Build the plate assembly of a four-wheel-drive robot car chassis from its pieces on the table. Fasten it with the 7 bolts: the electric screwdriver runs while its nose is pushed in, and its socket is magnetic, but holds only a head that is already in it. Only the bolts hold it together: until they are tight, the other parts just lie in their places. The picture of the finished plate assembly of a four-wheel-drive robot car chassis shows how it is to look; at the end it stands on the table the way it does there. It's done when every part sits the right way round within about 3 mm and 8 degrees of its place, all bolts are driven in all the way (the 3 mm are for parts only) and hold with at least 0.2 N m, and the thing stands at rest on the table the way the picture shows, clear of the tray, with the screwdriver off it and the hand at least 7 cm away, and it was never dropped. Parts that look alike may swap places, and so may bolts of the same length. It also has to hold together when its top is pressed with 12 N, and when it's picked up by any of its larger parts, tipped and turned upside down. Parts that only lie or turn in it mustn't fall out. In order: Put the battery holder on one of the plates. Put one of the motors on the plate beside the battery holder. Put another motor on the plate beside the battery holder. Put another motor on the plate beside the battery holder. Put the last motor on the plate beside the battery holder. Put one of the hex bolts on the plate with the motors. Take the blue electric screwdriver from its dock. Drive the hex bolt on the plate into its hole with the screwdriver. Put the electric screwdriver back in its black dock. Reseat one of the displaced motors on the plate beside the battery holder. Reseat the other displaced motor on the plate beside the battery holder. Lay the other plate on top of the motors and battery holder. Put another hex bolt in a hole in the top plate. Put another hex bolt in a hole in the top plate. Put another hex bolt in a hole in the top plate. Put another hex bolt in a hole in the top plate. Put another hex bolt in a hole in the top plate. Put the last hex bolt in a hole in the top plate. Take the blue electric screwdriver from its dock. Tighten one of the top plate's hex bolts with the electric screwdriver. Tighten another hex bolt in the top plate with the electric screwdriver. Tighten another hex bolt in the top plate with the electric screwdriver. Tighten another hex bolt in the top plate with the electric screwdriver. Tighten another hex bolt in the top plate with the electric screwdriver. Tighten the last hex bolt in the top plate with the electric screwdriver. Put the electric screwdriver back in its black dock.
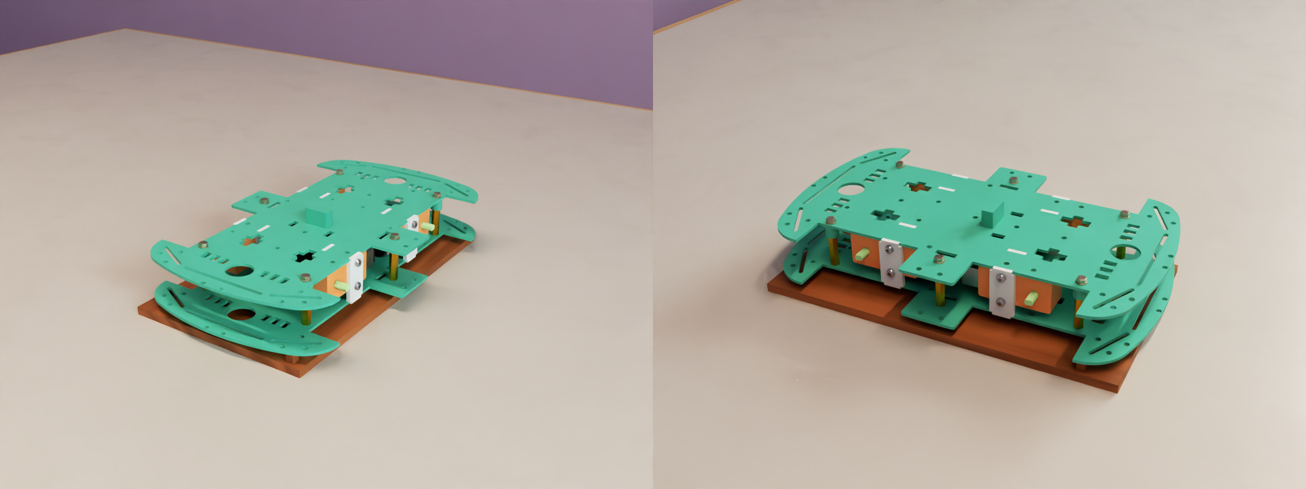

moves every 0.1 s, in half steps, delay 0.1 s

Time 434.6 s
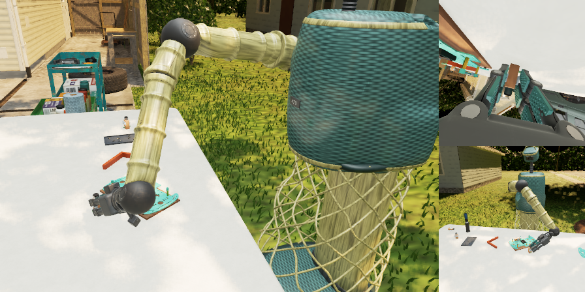C524 R415641456436550558433500426024e470527505

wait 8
R499500501
hold
hold
hold
hold
hold
hold
hold
R500500500500500500515
R500500500500500500503
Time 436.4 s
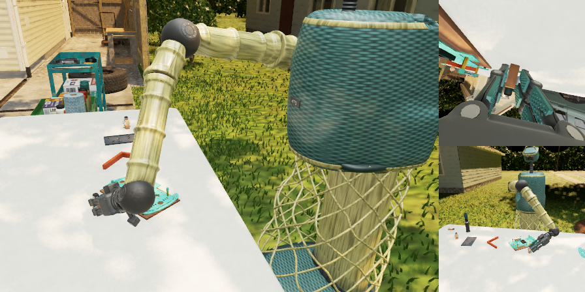C524 R414641456436550558433500426025e470527506

R500500500500500500505
hold
R501500499500500500505
hold
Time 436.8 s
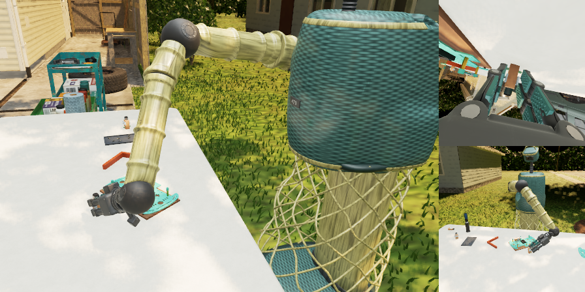C524 R414642456436550558433500426034e470528506

R500500500500500500503
hold
R500498500500500500518
hold
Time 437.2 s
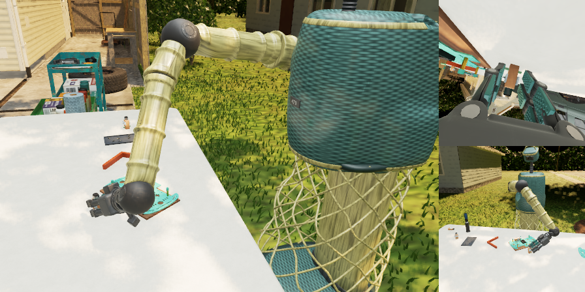C524 R414642456436550558433500426054e470528506

hold
hold
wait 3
R501500501499500499500
R501498501494500495500
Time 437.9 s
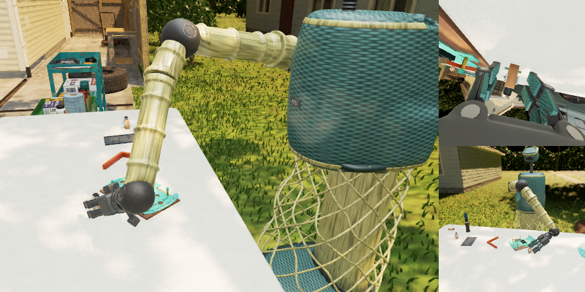C524 R414642456436551558433500426055e470527506

R497496503490500488500
R496496504484500482500
R496496504478500477500
R496494504476500473500e462480571
